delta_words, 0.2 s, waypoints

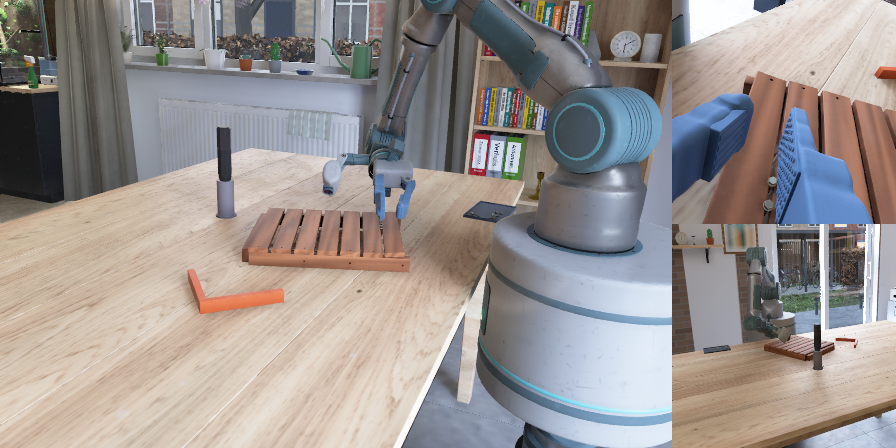R 108 325 1067, -4 39 -92, -100 0 5, 22. Base. Camera 405, 1 32 95, 100 -3 0

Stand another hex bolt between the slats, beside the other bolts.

R right 21 up 9 away 20 tipaway 2 cw 9 tipright 1 close 10 B500500500
